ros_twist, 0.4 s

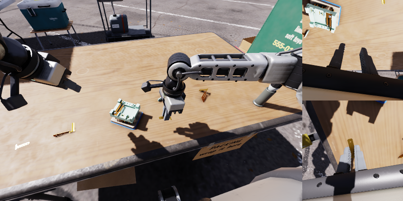R 372 -148 84, -6 11 -99, 100 -5 -6, 10. L 464 144 222, 39 -22 -89, 51 86 1, 34. Base. Head -15 49. Camera 115 -20 495, 63 -17 -75, -26 -97 0

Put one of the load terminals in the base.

right_twist: {linear: {x: 0.057, y: 0.146, z: 0.068}, angular: {x: 0.23, y: 0.40, z: -1.18}}
right_gripper: {position: 0.007}
left_twist: {linear: {x: -0.057, y: 0.029, z: -0.094}, angular: {x: 0.05, y: -0.78, z: -0.64}}
left_gripper: {position: 0.034}
cmd_vel: {linear: {x: 0.000, y: 0.000}, angular: {z: 0.000}}
head: {pan: 0.00, tilt: 0.00}
